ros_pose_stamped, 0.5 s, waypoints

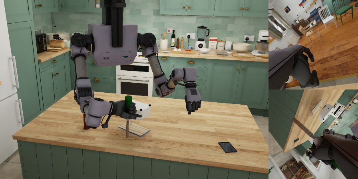R 573 -21 375, 42 90 -14, -88 36 -32, 0, tips 33 78 94, 26 110 122, 5 36 69, -11 31 66, -25 27 67. L 499 300 311, 0 0 -100, -97 26 0, 16, tips 15 -25 109, 23 -68 110, 5 -43 74, -11 -40 66, -27 -37 59. Base. Camera 1614 -431 901, -89 32 -33, 34 94 1
right_pose: {position: {x: 0.5727, y: -0.0206, z: 0.3748}, orientation: {x: -0.505, y: 0.561, z: 0.256, w: 0.604}}
right_gripper: {position: 0.0000}
right_thumb: {thumb_x: 0.0325, thumb_y: 0.0782, thumb_z: 0.0945}
right_index: {index_x: 0.0264, index_y: 0.1099, index_z: 0.1216}
right_middle: {middle_x: 0.0050, middle_y: 0.0360, middle_z: 0.0686}
right_ring: {ring_x: -0.0105, ring_y: 0.0312, ring_z: 0.0661}
right_little: {little_x: -0.0247, little_y: 0.0274, little_z: 0.0674}
left_pose: {position: {x: 0.4990, y: 0.2995, z: 0.3109}, orientation: {x: -0.610, y: 0.793, z: -0.001, w: 0.000}}
left_gripper: {position: 0.0157}
left_thumb: {thumb_x: 0.0152, thumb_y: -0.0249, thumb_z: 0.1086}
left_index: {index_x: 0.0228, index_y: -0.0679, index_z: 0.1099}
left_middle: {middle_x: 0.0050, middle_y: -0.0434, middle_z: 0.0741}
left_ring: {ring_x: -0.0113, ring_y: -0.0401, ring_z: 0.0656}
left_little: {little_x: -0.0270, little_y: -0.0373, little_z: 0.0594}
base: {forward: 0.0000, left: 0.0000, turn_left: 0.000}

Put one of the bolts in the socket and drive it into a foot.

right_pose: {position: {x: 0.5730, y: -0.0205, z: 0.3759}, orientation: {x: -0.508, y: 0.562, z: 0.259, w: 0.599}}
right_thumb: {thumb_x: 0.0326, thumb_y: 0.0780, thumb_z: 0.0937}
right_index: {index_x: 0.0270, index_y: 0.1108, index_z: 0.1205}
right_middle: {middle_x: 0.0050, middle_y: 0.0428, middle_z: 0.0569}
right_ring: {ring_x: -0.0115, ring_y: 0.0402, ring_z: 0.0485}
right_little: {little_x: -0.0273, little_y: 0.0379, little_z: 0.0459}
left_pose: {position: {x: 0.4993, y: 0.2995, z: 0.3110}, orientation: {x: -0.615, y: 0.788, z: -0.002, w: 0.003}}
left_gripper: {position: 0.0161}
left_thumb: {thumb_x: 0.0156, thumb_y: -0.0249, thumb_z: 0.1086}
left_index: {index_x: 0.0229, index_y: -0.0679, index_z: 0.1099}
left_middle: {middle_x: 0.0050, middle_y: -0.0434, middle_z: 0.0742}
left_ring: {ring_x: -0.0114, ring_y: -0.0401, ring_z: 0.0657}
left_little: {little_x: -0.0272, little_y: -0.0371, little_z: 0.0589}
base: {forward: 0.0218, left: 0.0021, turn_left: -0.013}
